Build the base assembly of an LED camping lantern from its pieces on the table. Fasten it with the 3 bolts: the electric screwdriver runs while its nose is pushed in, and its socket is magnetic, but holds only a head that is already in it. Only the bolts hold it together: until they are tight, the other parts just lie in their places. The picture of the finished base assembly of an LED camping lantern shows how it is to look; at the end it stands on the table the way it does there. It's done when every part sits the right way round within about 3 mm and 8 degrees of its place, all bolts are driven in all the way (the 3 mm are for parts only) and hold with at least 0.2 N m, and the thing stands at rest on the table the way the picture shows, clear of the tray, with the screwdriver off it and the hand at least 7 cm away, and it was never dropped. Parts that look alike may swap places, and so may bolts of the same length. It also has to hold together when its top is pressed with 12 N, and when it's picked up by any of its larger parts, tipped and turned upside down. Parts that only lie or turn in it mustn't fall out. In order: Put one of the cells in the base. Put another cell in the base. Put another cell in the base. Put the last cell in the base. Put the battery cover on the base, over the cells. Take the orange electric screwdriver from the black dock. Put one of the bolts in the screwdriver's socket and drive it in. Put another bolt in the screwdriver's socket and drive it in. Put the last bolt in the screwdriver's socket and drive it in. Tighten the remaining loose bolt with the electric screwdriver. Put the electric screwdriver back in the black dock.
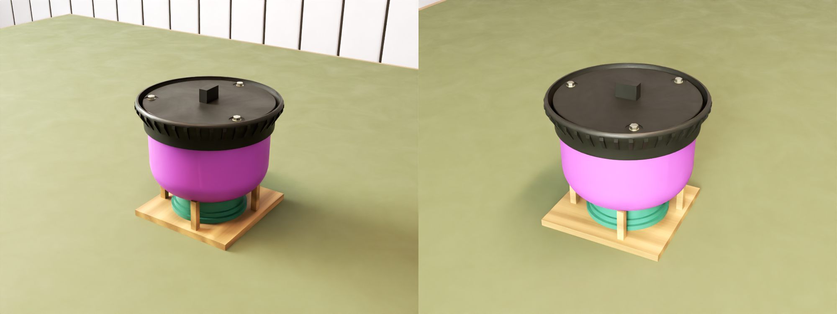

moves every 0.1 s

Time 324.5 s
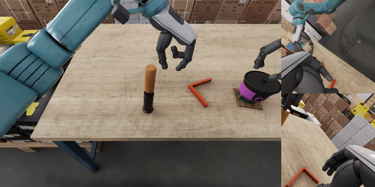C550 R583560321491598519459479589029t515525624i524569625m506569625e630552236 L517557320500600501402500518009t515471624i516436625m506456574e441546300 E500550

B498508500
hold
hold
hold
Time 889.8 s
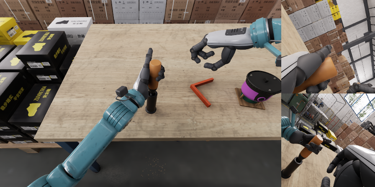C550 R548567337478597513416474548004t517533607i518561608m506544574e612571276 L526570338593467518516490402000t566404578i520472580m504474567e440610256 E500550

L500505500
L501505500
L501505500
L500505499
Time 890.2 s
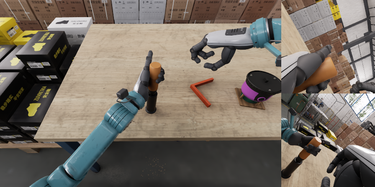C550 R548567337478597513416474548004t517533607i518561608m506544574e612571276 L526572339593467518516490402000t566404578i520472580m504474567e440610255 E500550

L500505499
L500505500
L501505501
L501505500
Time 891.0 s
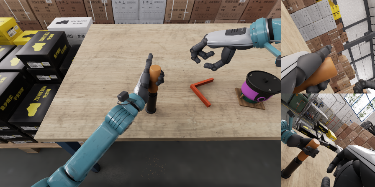C550 R548567337478597513416474548004t517533607i518561608m506544574e612571276 L526575338593467518516490402000t566404578i520472580m504474567e440610254 E500550

hold
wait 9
Lt499500501i501501489m501498491
L500500500500500500500i501498489m501497494
L499500500i502490490m501490502
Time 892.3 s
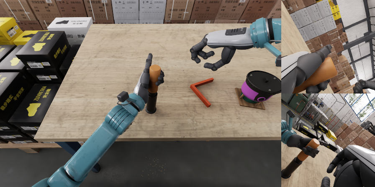C550 R548567337478597513416474548004t517533607i518561608m506544574e612571276 L526575338592466518516490402000t566404577i520472580m504474567e441610254 E500550

L499500499i502478499m501476514
L499500499i502480496m501475513
Lt499501502i502479499m500475511
L501501501i501484499m500476513
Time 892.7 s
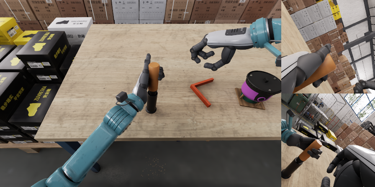C550 R548567337478597513416474548004t517533607i518561608m506544574e612571276 L525575338593468518516490402000t567403575i522448591m506453584e440610254 E500550

Lt497501504i501487496m499479511
Lt496501505i501490494m500482507
Lt495501506i501484500m500486509
L500501502i501489499m500498507
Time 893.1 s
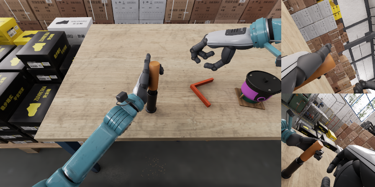C550 R548567337478597513416474548004t517533607i518561608m506544574e612571276 L525575338593467519516489402000t568404575i522432595m505428597e440610253 E500550

L499501502t493501507i501482504m500494510
L499501501t491500507i501483504m500490509
L499502501t492500506i501487504m500489508
L499501500t500499500i500500506
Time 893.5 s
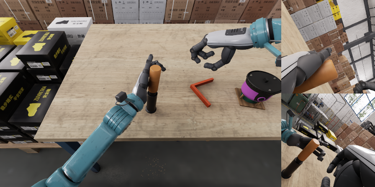C550 R548567337478597513416474548004t517533607i518561608m506544574e612571276 L525575338593467518516490402000t561405583i524411600m505418610e440610253 E500550

L494501499t503499497i500507505m500498501
L486500498i500508503
L480501498t502500498
L477503499
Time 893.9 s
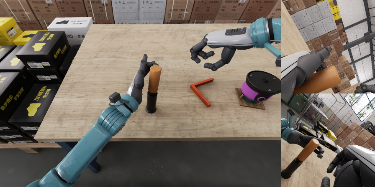C550 R548567337478597513416474548004t517533607i518561608m506544574e612571276 L519575338593467518516490402000t564404581i524419605m505416611e435610253 E500550

L475507500
L472511499499501501500
L472514499498501501500
L473515499498501501500
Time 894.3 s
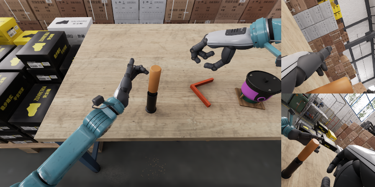C550 R548567337478597513416474548004t517533607i518561608m506544574e612571276 L508579337593468518515489402000t565404580i524419605m505416611e423609251 E500550

L478513500498500501500
L483510500
L490506500
L496503500
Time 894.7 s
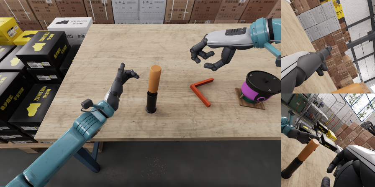C550 R548567337478597513416474548004t517533607i518561608m506544574e612571276 L501584337593469519515487402000t565404580i524419605m505416611e416607249 E500550

hold
hold
hold
hold
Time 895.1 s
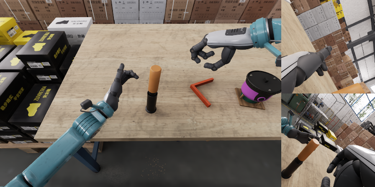C550 R548567337478597513416474548004t517533607i518561608m506544574e612571276 L501584337593469519515487402000t565404580i524419605m505416611e416607249 E500550

hold
hold
hold
hold
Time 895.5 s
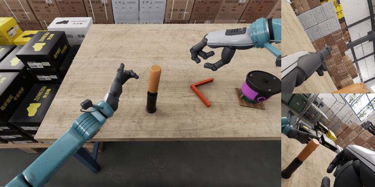C550 R548567337478597513416474548004t517533607i518561608m506544574e612571276 L501584337593469519515487402000t565404580i524419605m505416611e416607249 E500550

done
